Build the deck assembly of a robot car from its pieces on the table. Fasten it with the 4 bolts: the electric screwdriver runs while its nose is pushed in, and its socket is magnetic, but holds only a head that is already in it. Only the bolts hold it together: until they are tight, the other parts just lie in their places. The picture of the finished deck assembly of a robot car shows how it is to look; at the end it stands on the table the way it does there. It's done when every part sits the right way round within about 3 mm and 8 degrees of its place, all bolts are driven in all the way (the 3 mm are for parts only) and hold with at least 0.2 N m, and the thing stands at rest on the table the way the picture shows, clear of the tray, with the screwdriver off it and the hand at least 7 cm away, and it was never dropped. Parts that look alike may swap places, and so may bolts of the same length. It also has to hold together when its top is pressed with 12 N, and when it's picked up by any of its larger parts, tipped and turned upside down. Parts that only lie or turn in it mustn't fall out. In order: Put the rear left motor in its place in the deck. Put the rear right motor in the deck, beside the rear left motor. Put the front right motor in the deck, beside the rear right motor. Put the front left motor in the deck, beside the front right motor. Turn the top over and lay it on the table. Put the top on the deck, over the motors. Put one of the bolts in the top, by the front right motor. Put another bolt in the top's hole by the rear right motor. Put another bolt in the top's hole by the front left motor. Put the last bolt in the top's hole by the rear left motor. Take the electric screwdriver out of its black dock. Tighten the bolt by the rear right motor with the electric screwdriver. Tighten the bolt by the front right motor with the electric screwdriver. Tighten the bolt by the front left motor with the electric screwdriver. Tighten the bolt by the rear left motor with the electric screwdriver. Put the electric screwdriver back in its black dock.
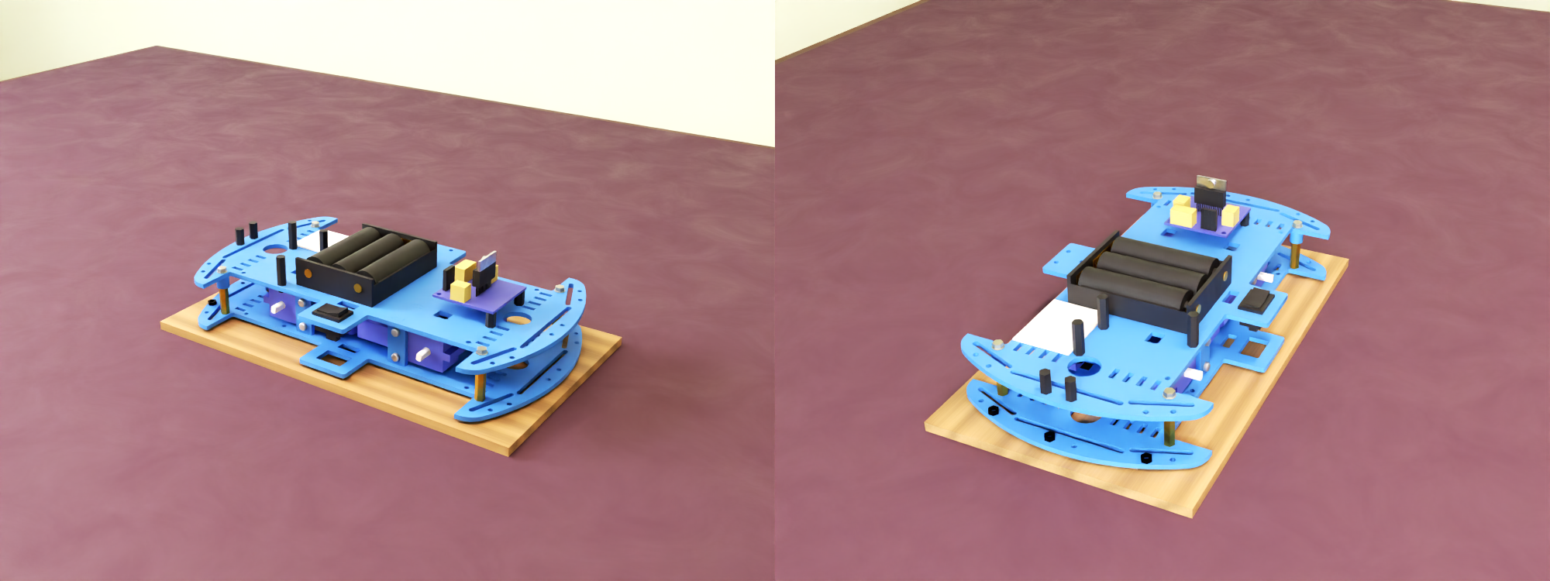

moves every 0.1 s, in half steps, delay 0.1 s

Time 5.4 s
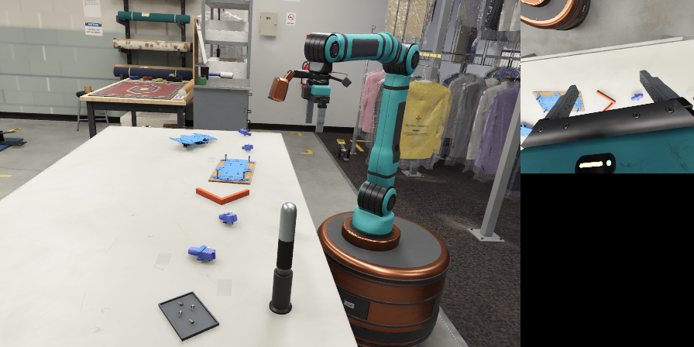C520 R546564545500600500515500401110

R502498502
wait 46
E500501
E499516
E497544
E495579
E493608
E492624
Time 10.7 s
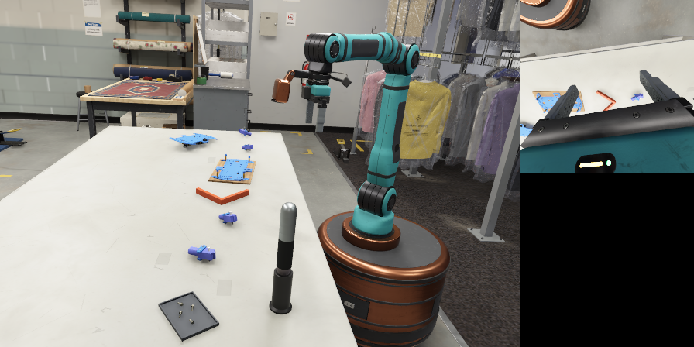C520 R546564545500600500515500401110

E492623
E493604
E496570
hold
hold
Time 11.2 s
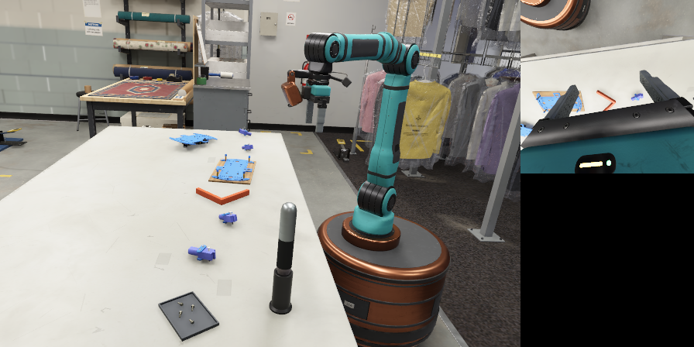C520 R546564545500600500515500401110

hold
hold
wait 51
R501492508
R497486518500498500500
R490484539500496500500
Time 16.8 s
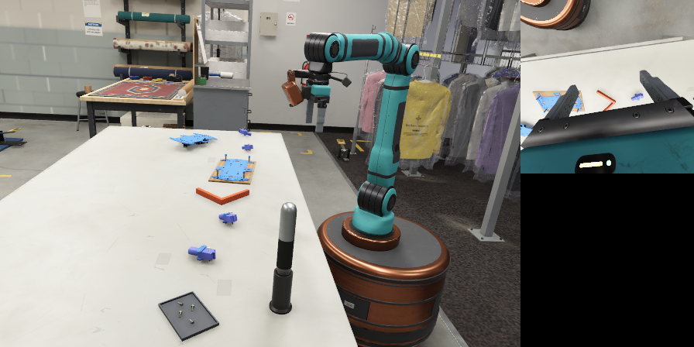C520 R546564545500600500515500401110

R482484562500492500500
R475484591500490500500
R468484614500488500500
R464484628500488500500
R462484635500488502495
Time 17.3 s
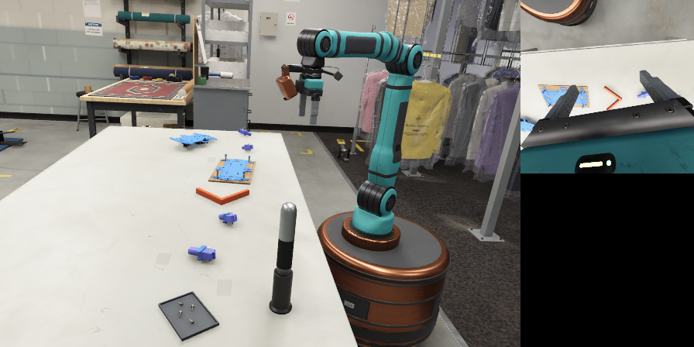C520 R542561560500600500521500402110

R462484637500488502500
R461486639500488502492
R460486639500488500500
R460488638502490501500
R462486639502490501500
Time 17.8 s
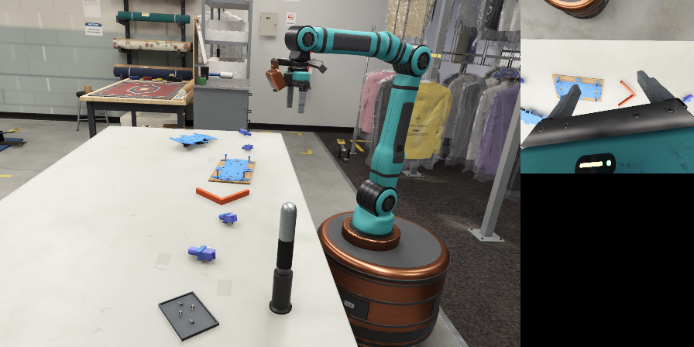C520 R533559587500600499529499404102

R461486639502490501495
R462486639502490501500
R459486638502490501500
R459488640502490501500
R459492640502490501495
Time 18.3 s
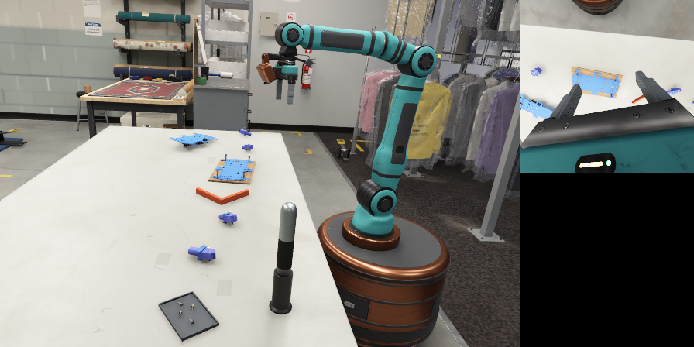C520 R525556615500600499535499406097

R459496641502490501500
R460500641502490501500
R460502642502490501500
R460506642502490501495
R459514639502490501500
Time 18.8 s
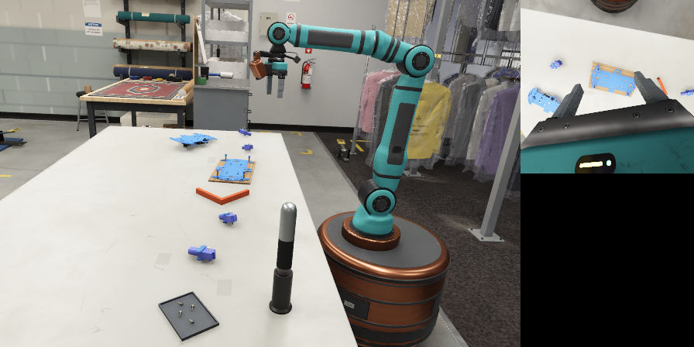C520 R517556643500600498542499409087

R460522638502488501497
R461528635502488501500
R460536632502490501500
R461546629502490501500
R463556626502490501500
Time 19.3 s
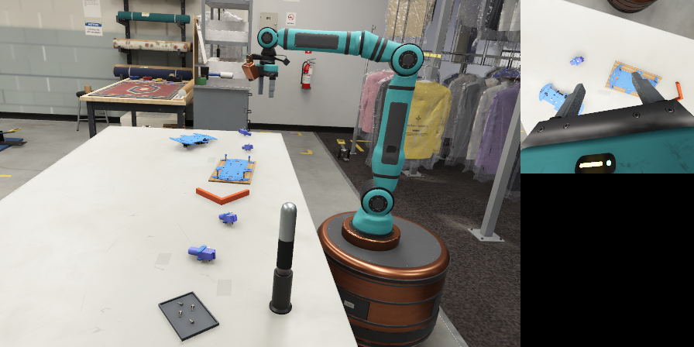C520 R509561670500600498549499413084

R467570619502490501500
R468580611502490501503
R471594602502492501500
R474604592502492501497
R478616579502492501500
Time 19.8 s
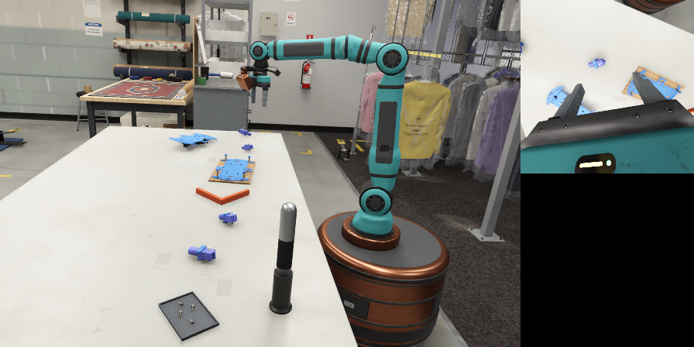C520 R502577693500600498554499416087

R481624566
R486628550503494499500
R490632539
R493626527
R497614518
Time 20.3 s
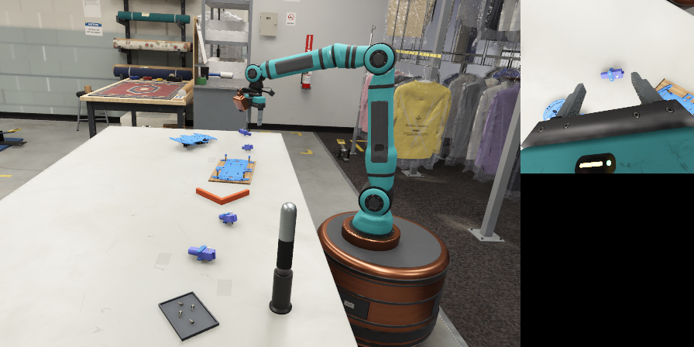C520 R498602705500600499558499418082

R500594510
R502570504
R502548501
R500530500
R501518498
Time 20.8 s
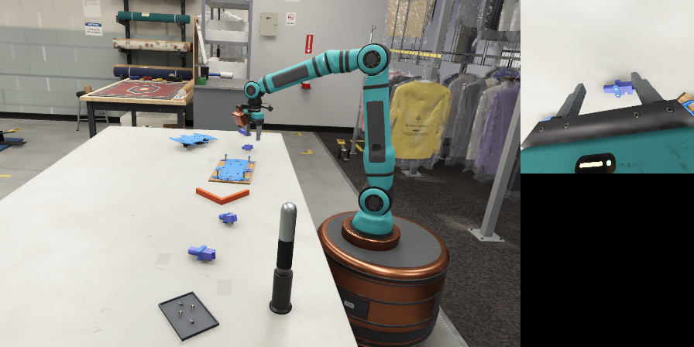C520 R497619707500600499558499418082

hold
hold
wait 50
R503492500
R503480500
R501464498500506500500
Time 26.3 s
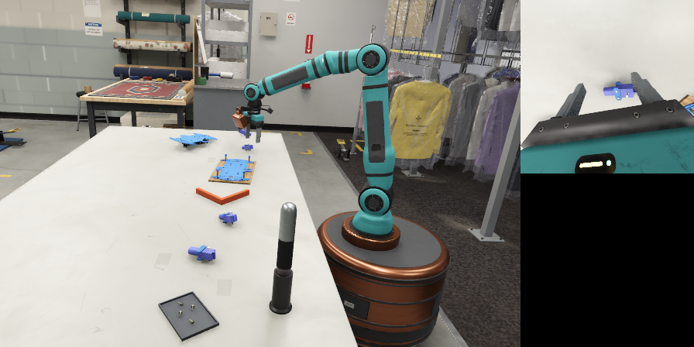C520 R497621707500600499558499418082

R501446498502516497500
R501438496506528492500
R501438496508538488500
R500444496508544486500
R500452496509546487500
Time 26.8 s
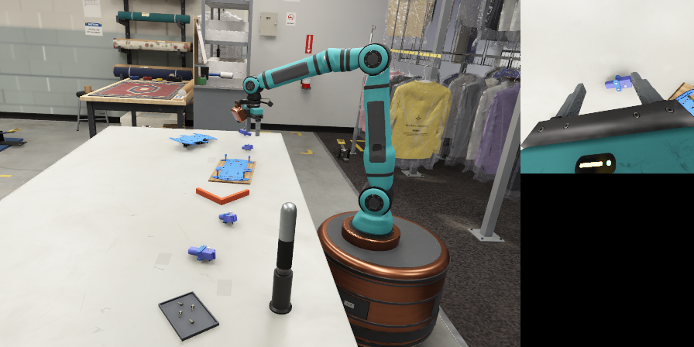C520 R497611706503600501547500412082

R500460496510546487500
R500464496511546489500
R499470496512546489500
R501472494513546489500
R501476494516546489500
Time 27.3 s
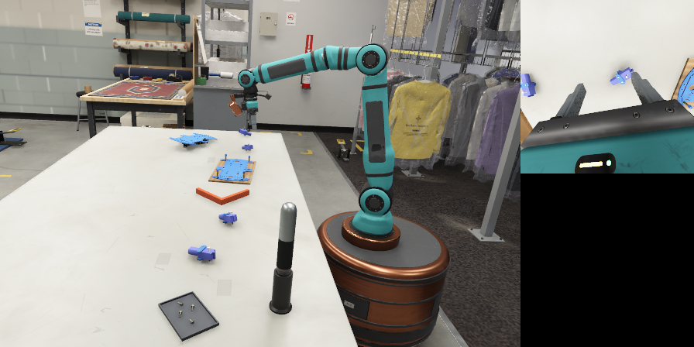C520 R497604706513599505517503401082

R501478494517546490500
R498480494516544491500
R500482494518544490500
R499484494517544490500
R499484494519544491500
